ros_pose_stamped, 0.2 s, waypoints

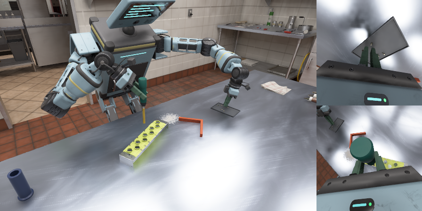R 521 -157 239, 46 55 -70, 77 -64 0, 29. L 570 406 28, -15 -14 -98, 69 -73 0, 8. Base. Camera 1145 -542 601, -70 52 -49, 60 80 0
right_pose: {position: {x: 0.5209, y: -0.1571, z: 0.2393}, orientation: {x: -0.834, y: -0.390, z: -0.353, w: 0.167}}
right_gripper: {position: 0.0290}
left_pose: {position: {x: 0.5698, y: 0.4061, z: 0.0275}, orientation: {x: 0.924, y: 0.367, z: -0.097, w: 0.037}}
left_gripper: {position: 0.0080}
base: {forward: 0.0000, left: 0.0000, turn_left: 0.000}

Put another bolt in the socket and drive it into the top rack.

right_pose: {position: {x: 0.5206, y: -0.1572, z: 0.2393}, orientation: {x: -0.834, y: -0.390, z: -0.353, w: 0.167}}
right_gripper: {position: 0.0000}
left_pose: {position: {x: 0.5716, y: 0.4066, z: 0.0197}, orientation: {x: 0.932, y: 0.347, z: -0.098, w: 0.035}}
left_gripper: {position: 0.0090}
base: {forward: 0.0001, left: -0.0003, turn_left: 0.000}
